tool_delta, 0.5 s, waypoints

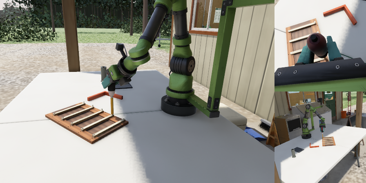R -108 227 746, -54 62 57, 73 -1 69, 34. Camera 382, 1 33 94, 100 -2 0

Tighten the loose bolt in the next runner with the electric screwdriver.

R498501502500500500491
